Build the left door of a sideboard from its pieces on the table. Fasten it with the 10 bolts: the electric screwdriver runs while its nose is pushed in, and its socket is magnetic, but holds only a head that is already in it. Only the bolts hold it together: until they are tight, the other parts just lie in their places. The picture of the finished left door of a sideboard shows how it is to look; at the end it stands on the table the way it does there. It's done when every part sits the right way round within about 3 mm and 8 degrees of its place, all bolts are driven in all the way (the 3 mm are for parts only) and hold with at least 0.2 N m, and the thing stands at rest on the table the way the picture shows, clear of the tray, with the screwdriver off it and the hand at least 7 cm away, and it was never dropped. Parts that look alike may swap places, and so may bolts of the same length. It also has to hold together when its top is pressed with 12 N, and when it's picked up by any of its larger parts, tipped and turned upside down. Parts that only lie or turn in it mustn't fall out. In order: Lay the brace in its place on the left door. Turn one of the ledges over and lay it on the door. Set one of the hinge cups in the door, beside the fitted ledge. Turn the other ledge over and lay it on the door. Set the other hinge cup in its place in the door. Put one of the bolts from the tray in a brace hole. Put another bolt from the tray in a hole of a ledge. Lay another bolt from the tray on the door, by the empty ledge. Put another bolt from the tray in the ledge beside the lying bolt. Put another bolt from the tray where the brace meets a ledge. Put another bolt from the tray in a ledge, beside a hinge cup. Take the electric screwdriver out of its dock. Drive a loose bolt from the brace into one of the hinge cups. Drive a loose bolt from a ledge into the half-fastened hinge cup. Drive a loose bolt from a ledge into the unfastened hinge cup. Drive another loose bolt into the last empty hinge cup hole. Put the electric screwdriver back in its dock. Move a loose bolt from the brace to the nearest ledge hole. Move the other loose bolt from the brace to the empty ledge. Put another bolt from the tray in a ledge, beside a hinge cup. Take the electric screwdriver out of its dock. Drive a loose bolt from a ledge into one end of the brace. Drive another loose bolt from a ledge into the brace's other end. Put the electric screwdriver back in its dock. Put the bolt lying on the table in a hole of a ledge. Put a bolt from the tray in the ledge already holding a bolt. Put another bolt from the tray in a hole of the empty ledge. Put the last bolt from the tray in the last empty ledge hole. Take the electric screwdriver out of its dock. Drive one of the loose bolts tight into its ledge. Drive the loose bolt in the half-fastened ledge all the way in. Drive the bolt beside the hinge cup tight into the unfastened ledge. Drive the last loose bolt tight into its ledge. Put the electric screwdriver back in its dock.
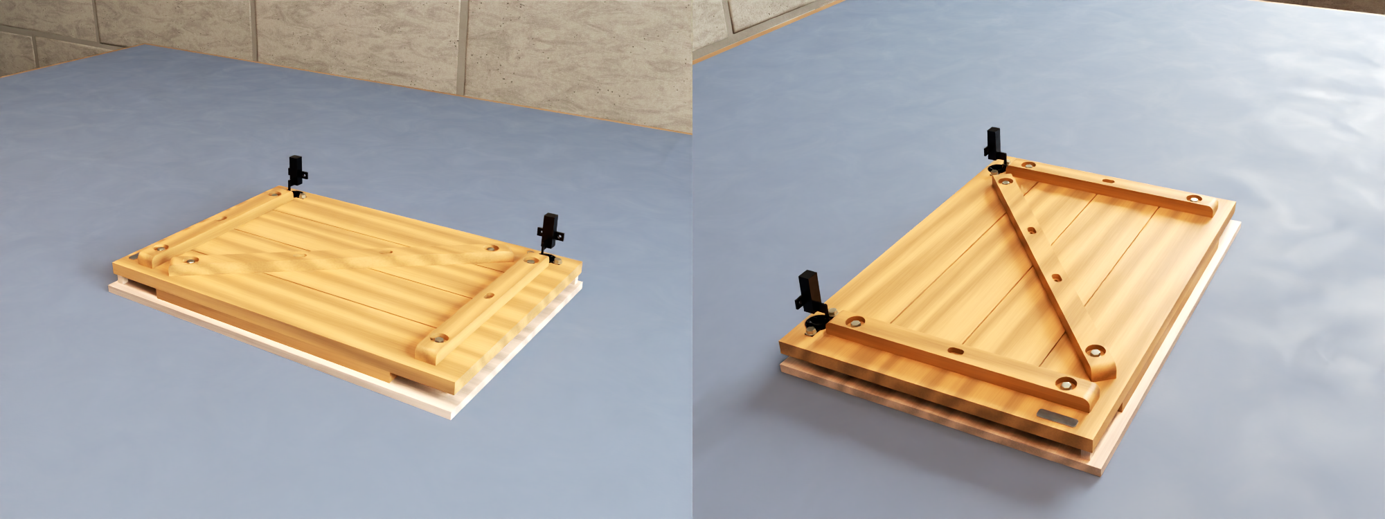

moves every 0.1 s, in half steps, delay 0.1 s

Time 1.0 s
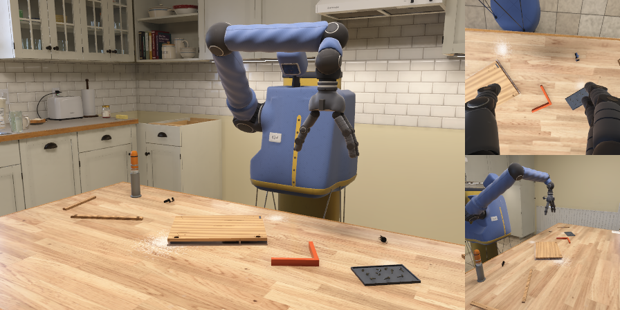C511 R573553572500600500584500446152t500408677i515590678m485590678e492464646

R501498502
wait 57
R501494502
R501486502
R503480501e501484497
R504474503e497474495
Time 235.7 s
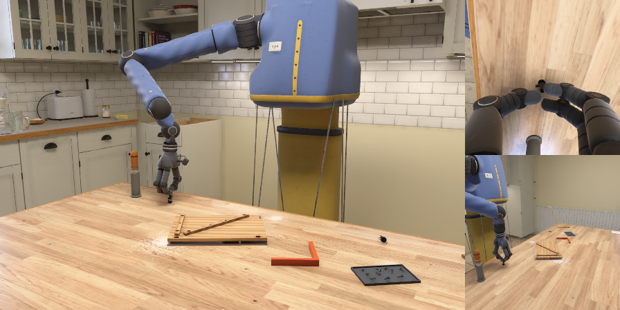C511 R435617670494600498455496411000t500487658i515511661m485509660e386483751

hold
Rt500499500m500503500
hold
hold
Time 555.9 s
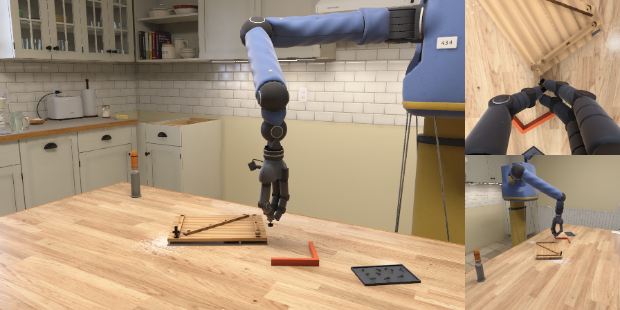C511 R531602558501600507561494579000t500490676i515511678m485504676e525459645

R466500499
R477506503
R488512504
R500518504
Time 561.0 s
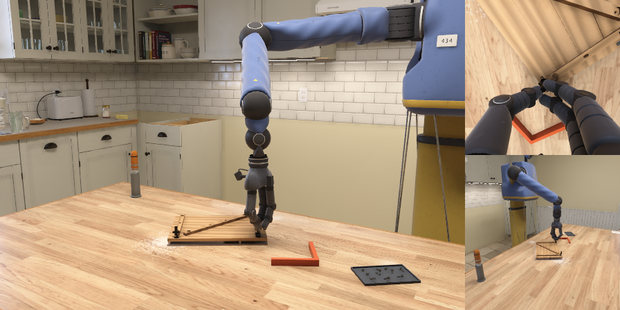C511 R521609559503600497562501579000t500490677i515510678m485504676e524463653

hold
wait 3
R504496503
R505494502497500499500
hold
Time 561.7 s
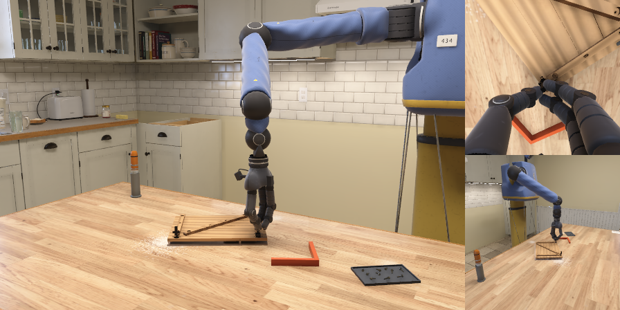C511 R521609559503600497562501579000t500490677i515510678m485504676e524463653

hold
hold
R503498501
hold
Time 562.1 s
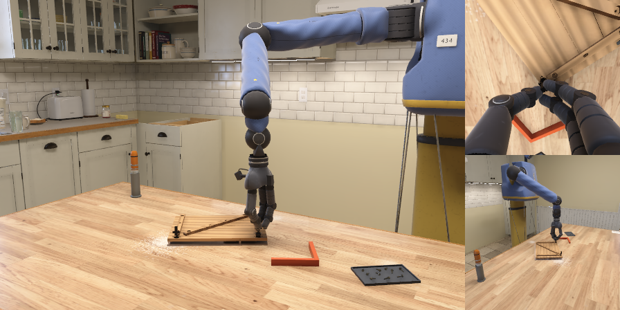C511 R522609559503600496562501579000t500490677i515510678m485504676e524463654

R503496501
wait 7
Ri500492497
hold
hold
hold
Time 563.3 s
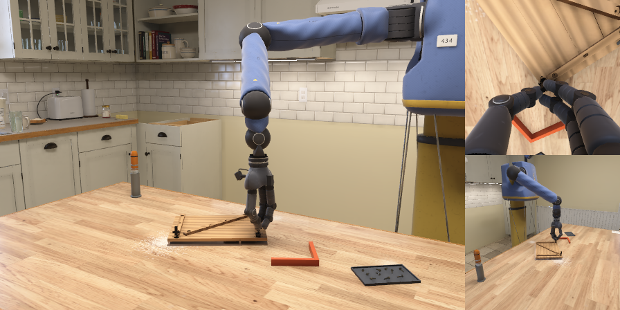C511 R522609559503600496562501579000t500490677i515510678m485504676e524463654

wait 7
R503498501498500501500
R503498501496498500500
R503498501496498500500
R503498501
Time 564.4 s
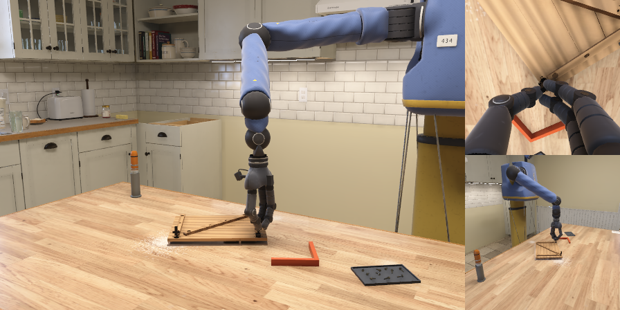C511 R522609559503600494561503579000t500490677i515510678m485504676e524463655

R503500501
hold
R503500501
hold
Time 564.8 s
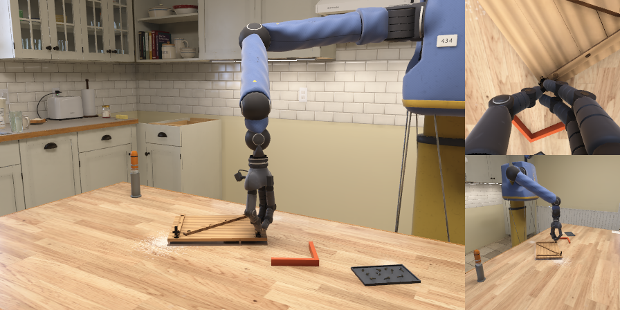C511 R522610559503600493561503579000t500490677i515510678m485504676e524463656

R503500501
R503500501
R503496501
hold
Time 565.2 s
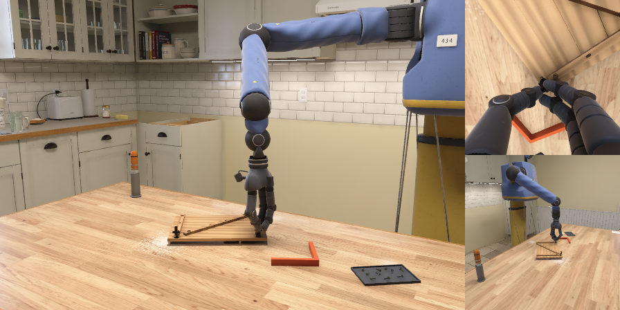C511 R522610559503600493561503579000t500490676i515510678m485504676e524464656

hold
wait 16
R503498501
R502498504
R502498504
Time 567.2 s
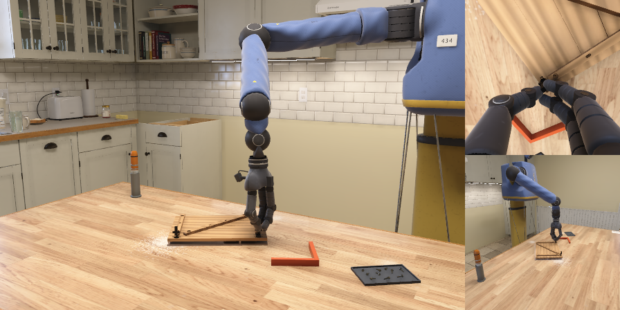C511 R522610559503600493561503579000t500490676i515510678m485504676e524464656

R502498504502500499500
R503498501504500500500
R502496499505500502500i500491496
R503494496507500501500
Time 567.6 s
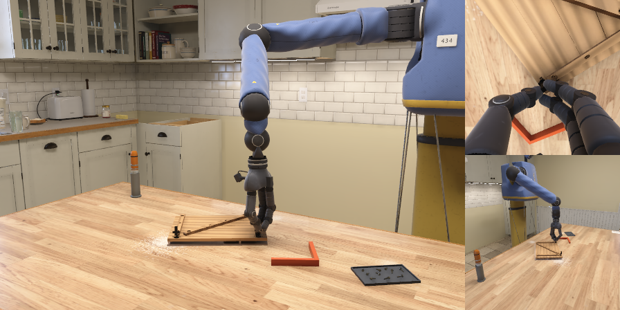C511 R521611559503600495561502579000t500490676i515510678m485504676e524464655

R503496496507500501500
R501498497507500501500
R503498496509500500500
R503498496509500500500
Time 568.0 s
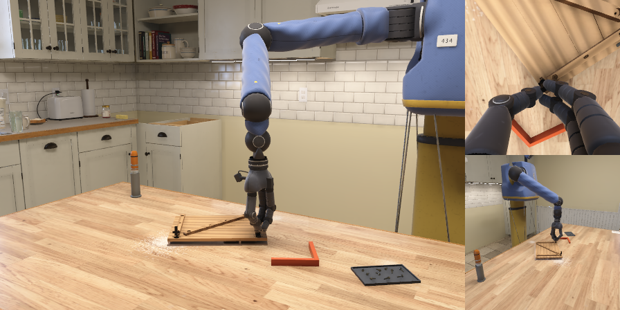C511 R521610559503600500561498579000t500490676i515510678m485504676e525464650

R503498496
R504498498504500500500
R504498498505500502500
R503498496505500502500
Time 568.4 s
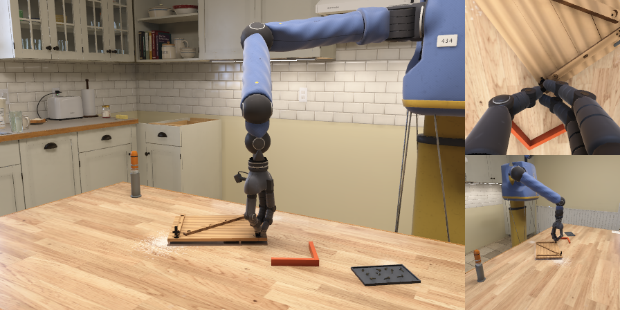C511 R521611558503600505561494579000t500490676i515510678m485504676e526464645

R503498496
R502498499
R504500503
R504500503498500501500
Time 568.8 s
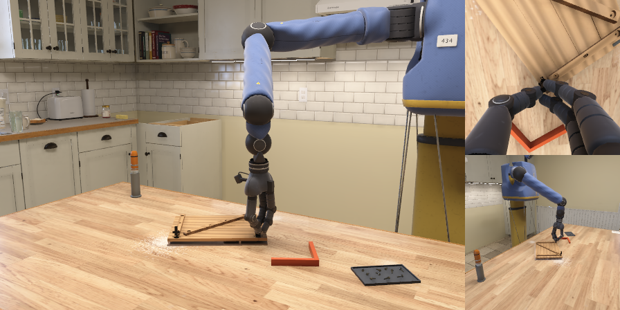C511 R521611558503600507561493579000t500490676i515510678m485504676e526464642

R503500501
R503500501497500499500
hold
Ri500492497
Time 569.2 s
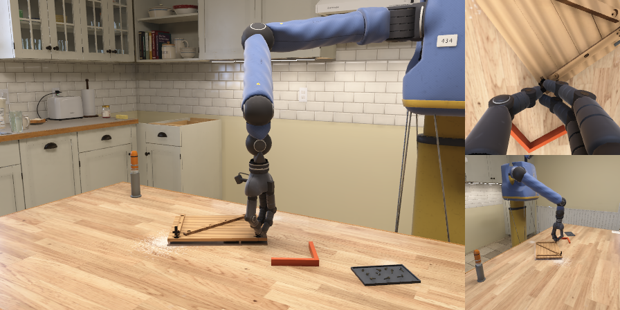C511 R522612558503600506561494579000t500490676i515510678m485504676e526465643

R503498501
hold
hold
hold
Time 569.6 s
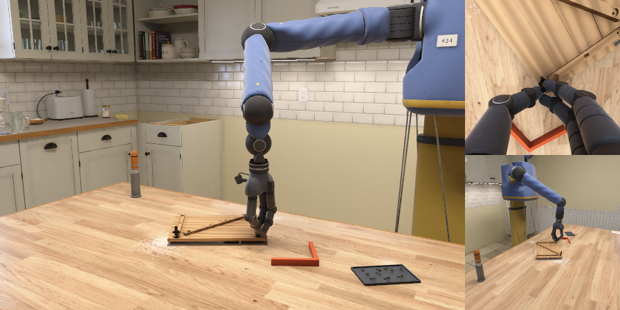C511 R522612558503600505561494579000t500490676i515510678m485504676e526465644

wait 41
Rt500502499i500496499m500499500
Rt500499500i500501500m500501500
Rt500498500i500502500m500502500
Rt500497500i500503500m500503500
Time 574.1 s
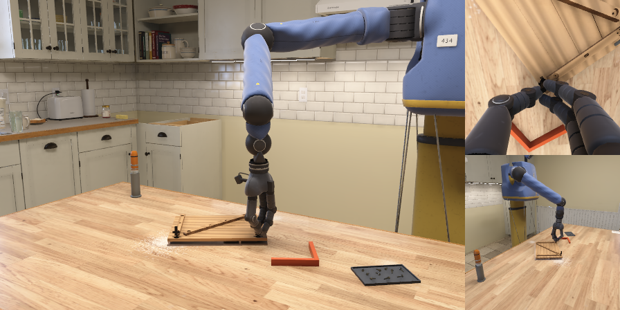C511 R522612558503600505561494579000t500489677i515511678m485504677e526465644

hold
Rt500499500i500501500m500501500
Rt500499500i500501500m500504500
Ri500499500m500505501
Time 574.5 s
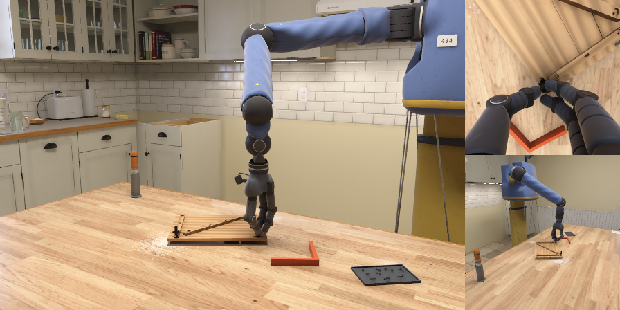C511 R522612558503600505561494579001t500486677i515513678m485506676e526465644

Rt500497500i500502500m500508501
Rm500506501
hold
hold
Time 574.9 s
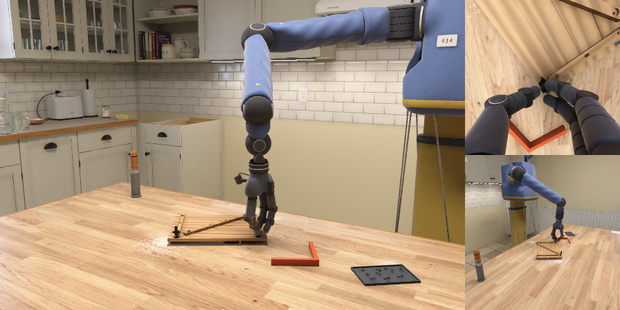C511 R522612558503600505561494579007t500484677i515514678m485513677e526465644

Rt500496500i500504500m500504500
hold
hold
Rt500499500
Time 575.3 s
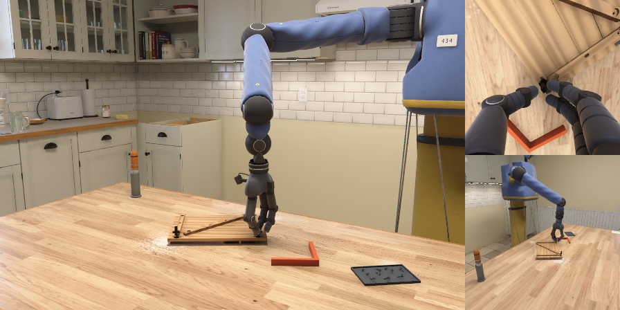C511 R522612558503600505561494579014t500481677i515517678m485517678e526465644

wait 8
R503492501
R503482501
R504472498
R505466497
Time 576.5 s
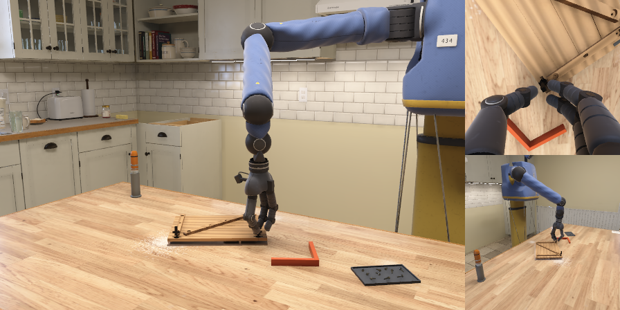C511 R522611558503600505561494579016t500480677i515519678m485518678e526464644

R510464497
R511468495
R509476496
hold
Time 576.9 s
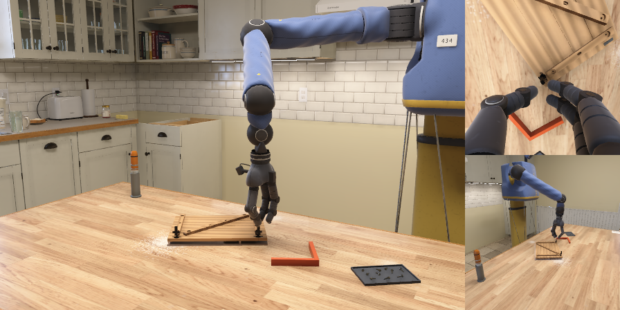C511 R523604557503600505561494579016t500480677i515519678m485518678e525461646

hold
hold
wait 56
Rt500493503i500507503m500507503
Rt500475506i500527506m500527506
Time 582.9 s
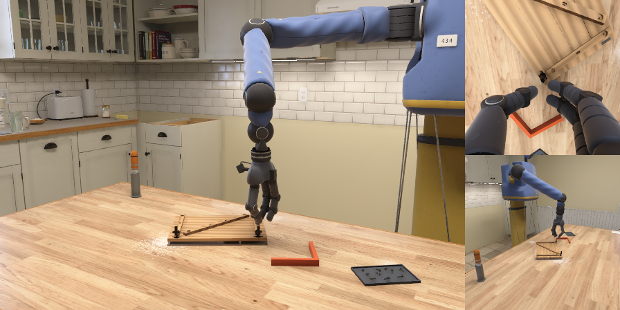C511 R523603557503600505561494579016t500480677i515519678m485518678e525460646

Rt500447505i500547505m500553505
Rt500439498i500561498m500556500
Rt500453494i500547494m500542495
Rt500477494i500528494m500526494
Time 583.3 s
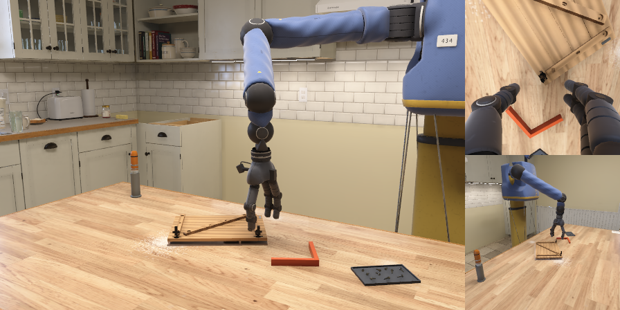C511 R523603557503600505561494579088t500443684i515553685m485555685e525460646

Rt500491496i500510496m500513496
hold
hold
hold
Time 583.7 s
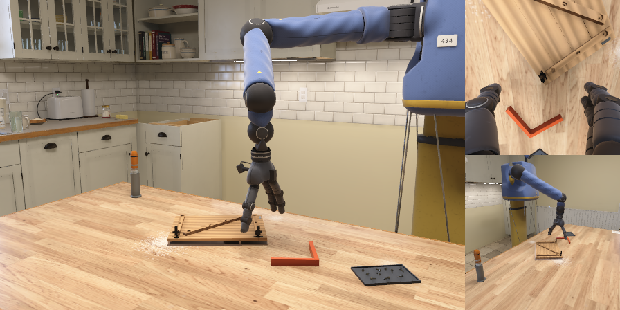C511 R523603557503600505561494579152t500409677i515590678m485590679e525460646

hold
hold
Rt500501501
hold
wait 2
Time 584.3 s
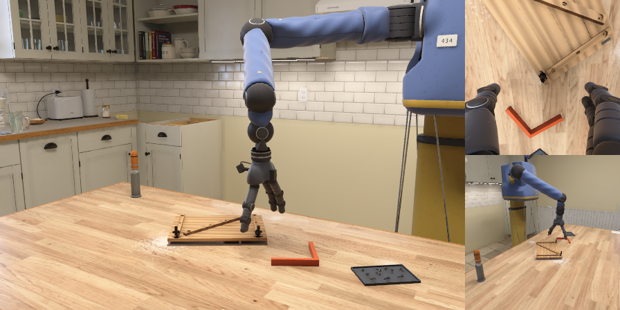C511 R523603557503600505561494579152t500408677i515590678m485590678e525460646

B500498500
B500493500
B500486500
R501498502 B500479501
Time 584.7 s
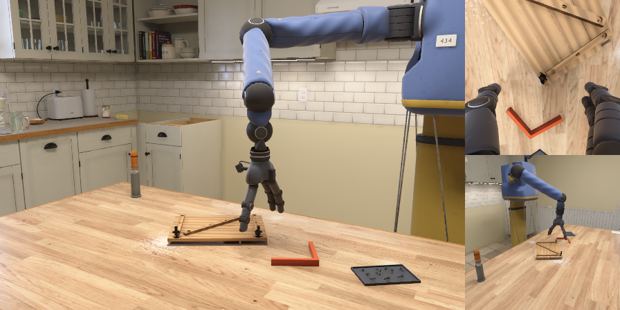C511 R522603557503600505561494579152t500408677i515590678m485590678e524460647

B500474501
B500469500
B500464500
B500461501
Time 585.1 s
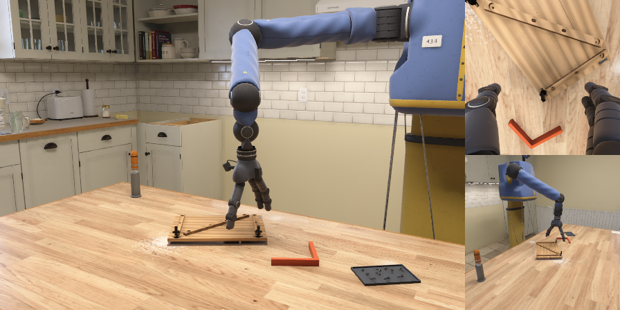C511 R511603564503600505561494579152t500408677i515590678m485590678e515460652

B501458501
B501457501
B500456501
B500457500
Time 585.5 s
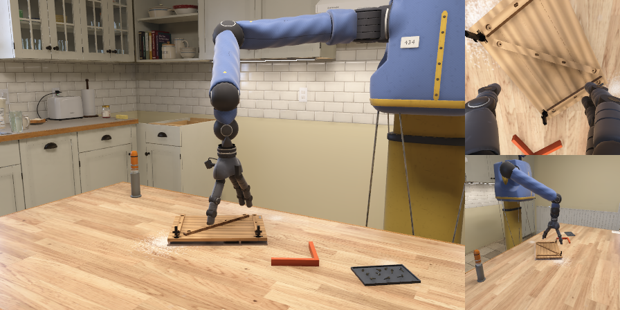C511 R496603573503600505561494579152t500408677i515590678m485590678e499460661

B500458500
B500461501
B500465501
B500471500
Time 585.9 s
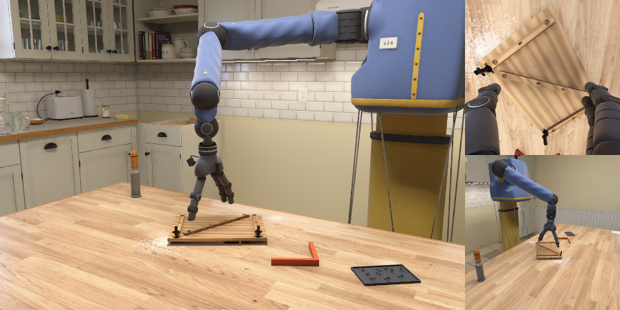C511 R482603582503600505561494579152t500408677i515590678m485590678e484460671

B500476500
B500482500
B500488500
hold
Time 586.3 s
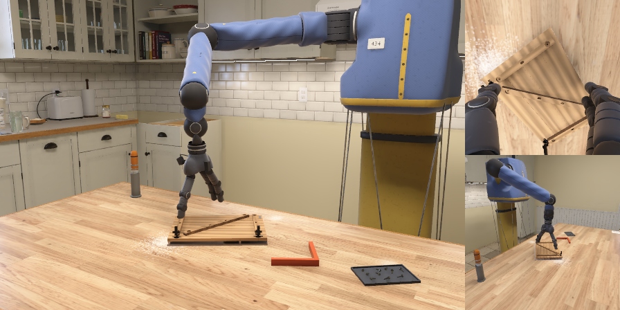C511 R473603588503600505561494579152t500408677i515590678m485590678e475460676

hold
hold
hold
R499498503
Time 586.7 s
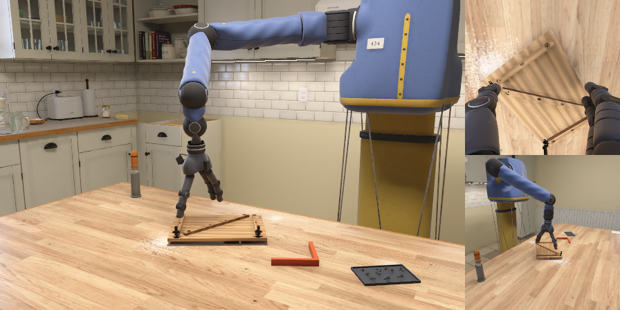C511 R473603588503600505561494579152t500408677i515590678m485590678e474460677

hold
hold
hold
hold
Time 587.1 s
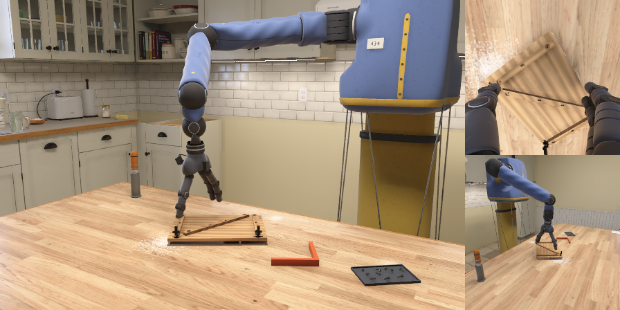C511 R472603588503600505561494579152t500408677i515590678m485590678e474460677

hold
hold
hold
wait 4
R503490501t500506500i500493500m500494500
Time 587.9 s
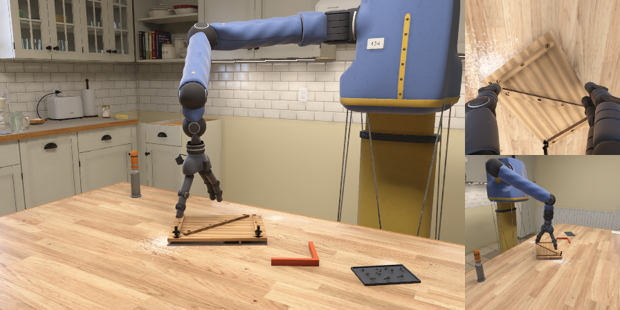C511 R472603588503600505561494579152t500408677i515590678m485590678e474460677

R504474500t500512500i500487501m500488500
R513466494i500488500
R531474481500502500500t500509499i500489499m500490499
R546486466500506500500t500507499i500490499m500490499
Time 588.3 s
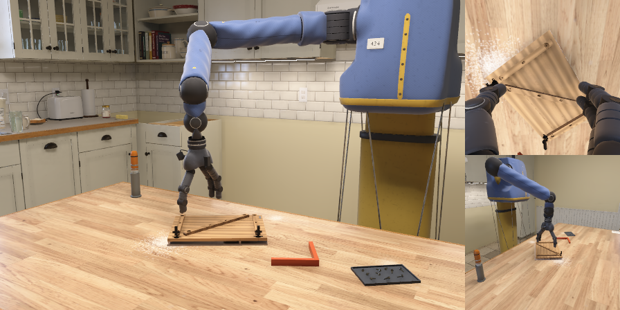C511 R473599587503600505561494579137t500419677i515578679m485579679e473459678

R560496453501512502500t500506500i500489500m500489500
R569500446501516502500t500506500i500487500m500488500
R579502444498516501500t500507500i500487500m500488500e516514441
R581504447498514501500t500508500i500488500m500488500
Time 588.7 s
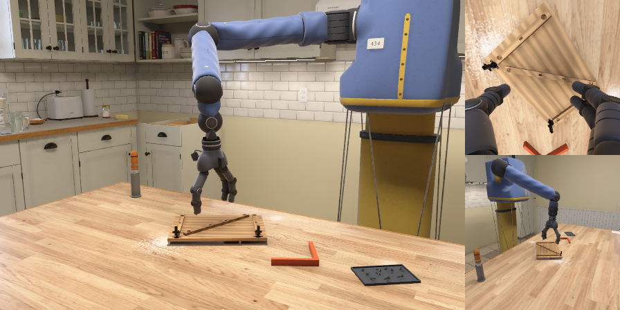C511 R487598576503600505568495573113t500428677i515563678m485565678e475461669

R581502447498514501500t500508500i500488500m500488500
R580504445500514500500t500509500i500488498m500488500
R578502442501514502500t500509500i500488493m500488496
R581504443499514503500t500510499i500488487m500488490e528518431
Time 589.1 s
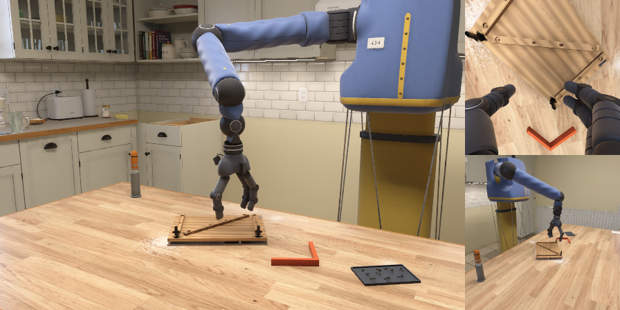C511 R504599564503600504576495565088t500438677i515548677m485550678e480464657

R584502444498514501500t500510500i500487485m500487484
R586500445498514501500t500509500i500489489m500488486
R591500445498514501500t500512492i500489495m500489492
R588500444498514501500t500512487i500491498m500490497
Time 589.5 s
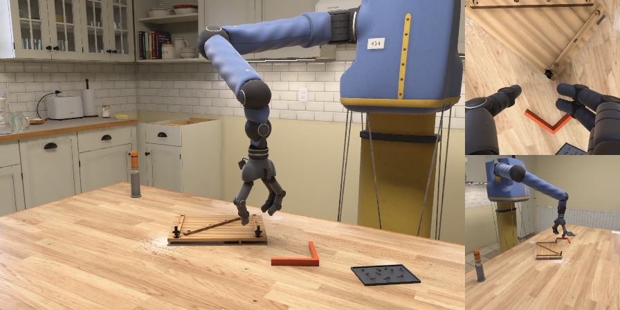C511 R520600553502600504582496557063t500448677i515533662m485535663e486468642

R583500442500514500500t500512484i500487499m500488499e544516430
R578504442500514500500t500511489i500489500m500488500
R578506440498514501500t500509494i500495500m500495500
R580508441498514501500t500507498i500496500m500495500
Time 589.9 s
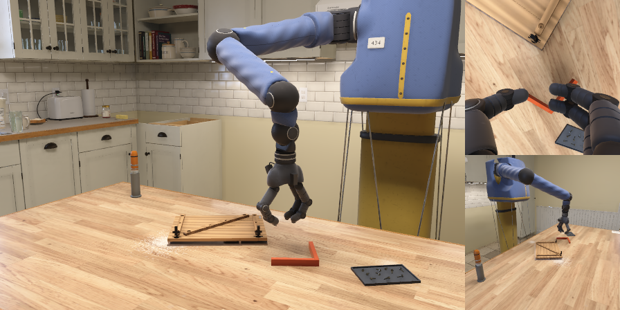C511 R538601540502600503588497548034t500465660i515520660m485522660e495471627

R581504443498514501500t500506500i500498500
R580504445499514503500t500505500e555518435
R579504444499514503500t500507500
R580502441498514501500t500507500
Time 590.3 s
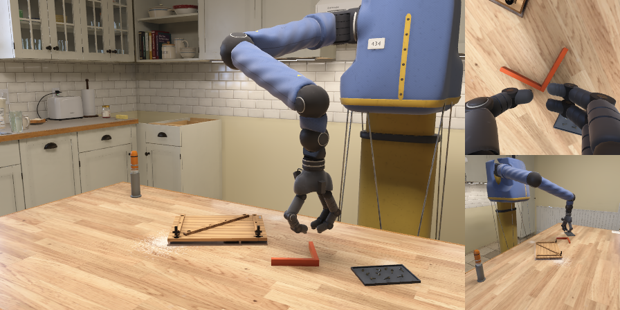C511 R555603527501600503593498538021t500473659i515517660m485517660e507476612

R578504442498514501500t500506500
R577506443498514501500t500501500m500499500
R579506439496514502500t500503498i500497498m500497498e574516442
R579508439496514502500t500506496i500495497m500494497
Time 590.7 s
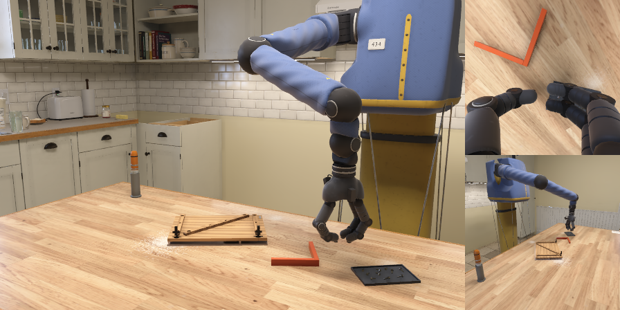C511 R574605511501600502597498526015t500479659i515516660m485516660e521480599

R582508440498514501500t500507496i500494497
R582508440498514501500t500500501i500502501m500502501
R575506444496514502500t500498503
R567504454496512502500
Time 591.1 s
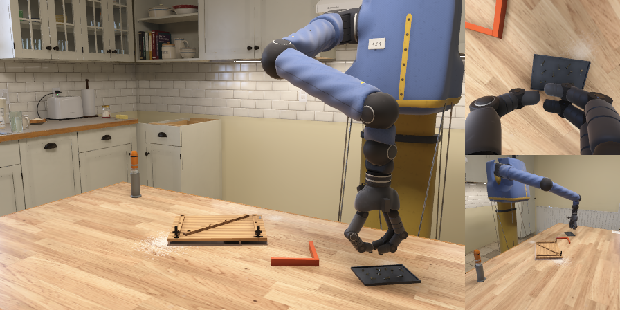C511 R590607500501600501599499517005t500485655i515512658m485512658e540484587

R552500470498508501500m500502501
R532496484498506501500i500501501
R514496493
hold
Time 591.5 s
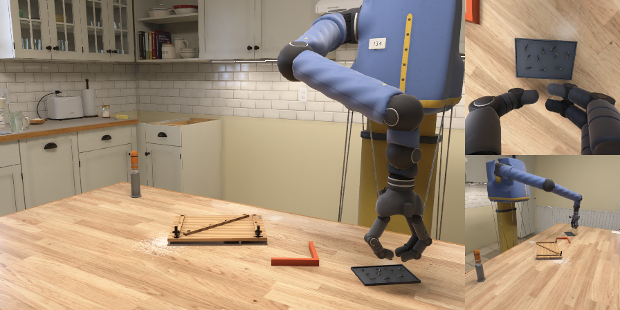C511 R601608492500600500600500509011t500482658i515516660m485516660e551486581

hold
hold
hold
hold
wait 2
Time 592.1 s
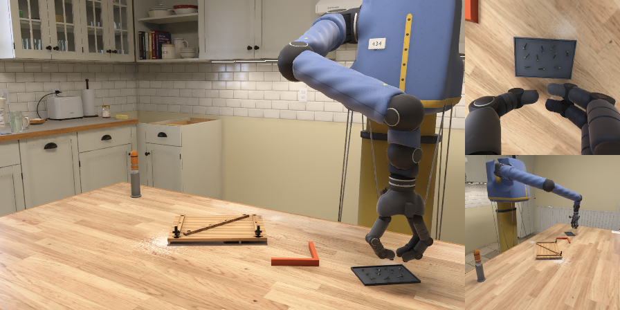C511 R601608492500600500600500509011t500482659i515516660m485516660e551486581

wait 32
R503500501
R502508504500508500500
R499518507500518500500
R497528512501530502500
R498536514501536502500e508530507
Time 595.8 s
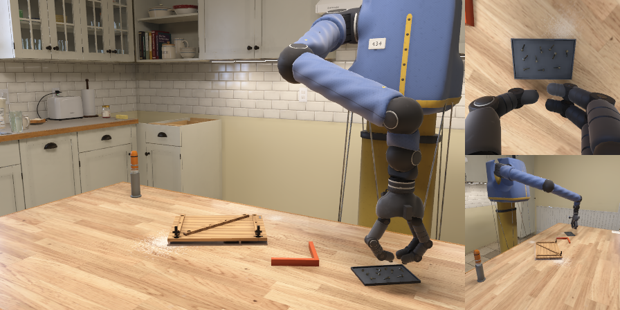C511 R601610492501600500600499503011t500482659i515516660m485516660e551488582

R500534513500532500500
R500524509500522500500
R501512506500512500500
hold
